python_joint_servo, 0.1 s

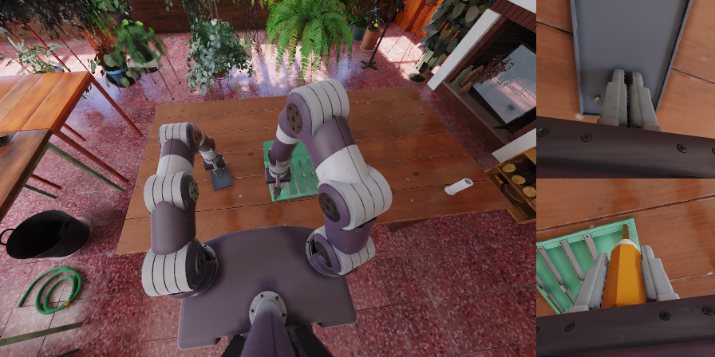R joints -19 22 29 113 0 15 19, 358 -87 900, 0 0 -100, 0 100 0, 35. L joints 1 69 8 72 0 31 8, 540 196 775, 0 0 -100, -15 99 0, 7. Torso joints 731. Base. Camera 8 -7 1590, 49 -6 -87, -12 -99 0
right.servo_j([-0.328, 0.387, 0.499, 1.981, 0.009, 0.265, 0.325])
right.gripper.move(0.035)
left.servo_j([0.015, 1.198, 0.147, 1.256, -0.003, 0.541, 0.141])
left.gripper.move(0.007)
torso.move(0.731)
base.move(0.000, 0.000, 0.000)

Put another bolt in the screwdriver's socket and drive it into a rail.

right.servo_j([-0.332, 0.389, 0.498, 1.979, -0.006, 0.267, 0.342])
right.gripper.move(0.025)
left.servo_j([0.016, 1.197, 0.147, 1.257, -0.002, 0.542, 0.139])
left.gripper.move(0.002)
